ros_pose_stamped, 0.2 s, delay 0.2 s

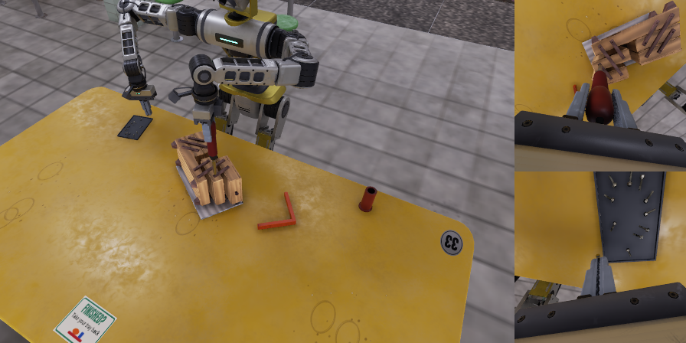R 271 -338 56, 1 12 -99, 34 -94 -11, 2. L 511 171 323, 1 0 -100, -94 -34 -1, 34. Base. Camera 1148 668 1008, -60 -32 -73, -47 88 0
right_pose: {position: {x: 0.2711, y: -0.3384, z: 0.0556}, orientation: {x: -0.984, y: -0.170, z: -0.016, w: 0.057}}
right_gripper: {position: 0.0018}
left_pose: {position: {x: 0.5114, y: 0.1710, z: 0.3233}, orientation: {x: -0.818, y: 0.575, z: -0.004, w: 0.003}}
left_gripper: {position: 0.0345}
base: {forward: 0.0000, left: 0.0000, turn_left: 0.000}

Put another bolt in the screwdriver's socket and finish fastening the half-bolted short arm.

right_pose: {position: {x: 0.2847, y: -0.2846, z: 0.0822}, orientation: {x: -0.922, y: -0.314, z: -0.077, w: 0.215}}
right_gripper: {position: 0.0000}
left_pose: {position: {x: 0.5115, y: 0.1711, z: 0.3163}, orientation: {x: -0.818, y: 0.575, z: -0.004, w: -0.002}}
left_gripper: {position: 0.0003}
base: {forward: -0.0002, left: 0.0000, turn_left: 0.000}
